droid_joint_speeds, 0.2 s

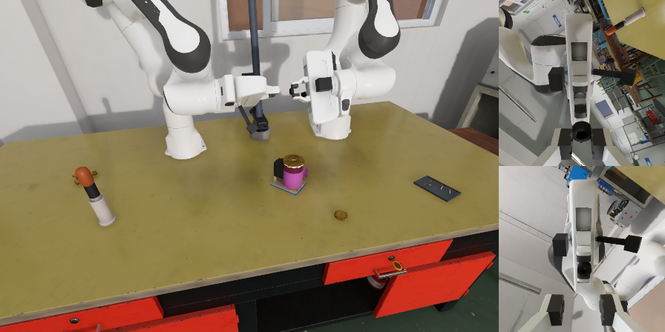R joints -102 25 124 152 97 57 -175, 418 -49 351, 2 100 -2, -87 1 -50, 31. L joints 5 -12 18 151 110 78 -81, 417 19 349, 0 -100 -1, 50 1 -86, 16. Camera 1066 -223 563, -82 12 -56, 18 98 -4

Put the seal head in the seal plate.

[0.51, -0.19, -0.20, -0.16, 0.34, -0.03, -0.16, 0.61, 0.00, 0.00, 0.00, 0.00, 0.00, 0.00, 0.00, 1.00]
